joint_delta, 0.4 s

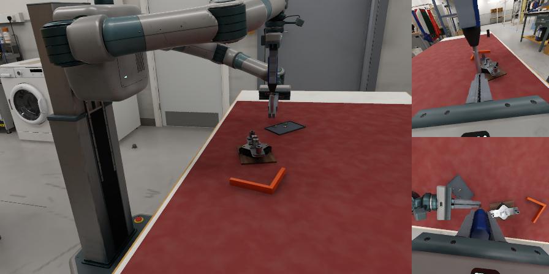R joints 94 -12 -84 66 -89 97 -102, 586 203 241, 0 -1 -100, 0 -100 1, 34. L joints 55 58 -74 89 -36 57 -93, 584 214 100, 0 -93 -38, -100 0 0, 3. Torso joints 675. Base. Camera 672 -957 488, -28 88 -38, 96 27 -6

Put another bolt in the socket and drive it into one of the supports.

R498508502511500496496490 L499500501501501500499497 B500500500
